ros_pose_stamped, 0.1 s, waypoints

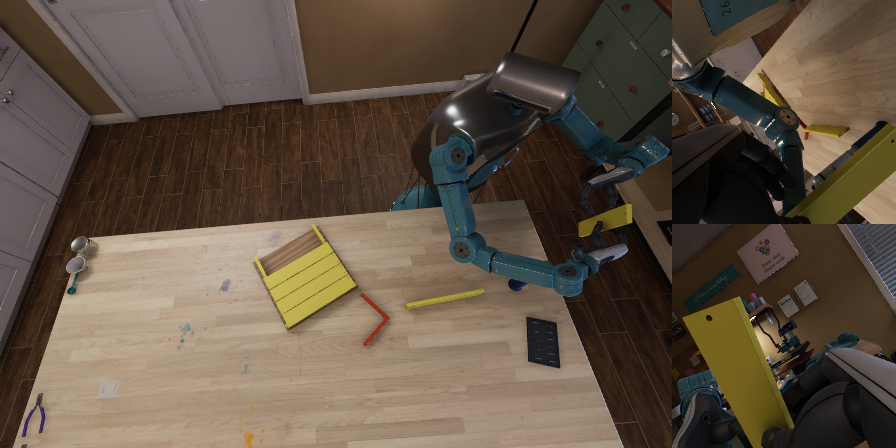R 545 -40 311, -62 77 -16, 75 64 19, 5, tips 15 36 124, 21 56 125, 5 57 124. L 503 7 288, 66 -68 -33, 75 64 17, 27, tips 15 -26 124, 21 -68 125, 4 -68 125. Base. Camera 473 -873 1157, -41 21 -89, 55 83 -6
right_pose: {position: {x: 0.5448, y: -0.0402, z: 0.3109}, orientation: {x: -0.262, y: -0.714, z: -0.337, w: 0.556}}
right_gripper: {position: 0.0053}
right_thumb: {thumb_x: 0.0152, thumb_y: 0.0365, thumb_z: 0.1239}
right_index: {index_x: 0.0208, index_y: 0.0562, index_z: 0.1250}
right_middle: {middle_x: 0.0049, middle_y: 0.0574, middle_z: 0.1244}
left_pose: {position: {x: 0.5034, y: 0.0068, z: 0.2878}, orientation: {x: 0.384, y: 0.720, z: -0.178, w: 0.550}}
left_gripper: {position: 0.0273}
left_thumb: {thumb_x: 0.0149, thumb_y: -0.0255, thumb_z: 0.1243}
left_index: {index_x: 0.0210, index_y: -0.0677, index_z: 0.1252}
left_middle: {middle_x: 0.0043, middle_y: -0.0679, middle_z: 0.1254}
base: {forward: 0.0000, left: 0.0000, turn_left: 0.000}

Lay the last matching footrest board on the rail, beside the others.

right_pose: {position: {x: 0.5451, y: -0.0404, z: 0.3114}, orientation: {x: -0.262, y: -0.713, z: -0.337, w: 0.556}}
right_gripper: {position: 0.0000}
right_thumb: {thumb_x: 0.0172, thumb_y: 0.0541, thumb_z: 0.1175}
right_index: {index_x: 0.0201, index_y: 0.0442, index_z: 0.1200}
right_middle: {middle_x: 0.0040, middle_y: 0.0517, middle_z: 0.1220}
left_pose: {position: {x: 0.5138, y: -0.0039, z: 0.2819}, orientation: {x: 0.383, y: 0.718, z: -0.176, w: 0.554}}
left_thumb: {thumb_x: 0.0147, thumb_y: -0.0255, thumb_z: 0.1246}
left_index: {index_x: 0.0209, index_y: -0.0679, index_z: 0.1252}
left_middle: {middle_x: 0.0043, middle_y: -0.0681, middle_z: 0.1255}
base: {forward: 0.0009, left: 0.0004, turn_left: 0.000}
